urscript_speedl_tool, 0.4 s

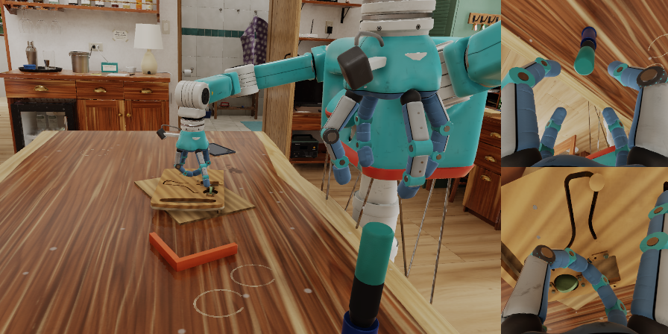R -138 348 997, 0 100 0, 86 0 51, 0, tips 0 -5 111, 88 0 115, 0 6 111, -89 0 113. L 138 114 373, 9 100 4, -99 9 -14, 69, tips 0 42 123, 42 0 123, 0 -41 123, -41 0 123. Base. Camera 1166, 1 30 95, 100 -5 0

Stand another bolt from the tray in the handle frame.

speedl(in_tool([-0.062, -0.035, 0.024, 0.00, 0.00, -0.05]), a=5) # right
rq_move(255) # right
set_thumb([0.000, 0.000, 0.000]) # right
set_index([0.000, 0.000, 0.000]) # right
set_middle([0.000, 0.000, 0.000]) # right
set_ring([0.000, 0.000, 0.000]) # right
speedl(in_tool([0.000, 0.000, 0.000, 0.00, 0.00, 0.00]), a=5) # left
rq_move(115) # left
set_thumb([0.000, 0.000, 0.000]) # left
set_index([0.000, 0.000, 0.000]) # left
set_middle([0.000, 0.000, 0.000]) # left
set_ring([0.000, 0.000, 0.000]) # left
set_base([0.000, 0.000, 0.000])
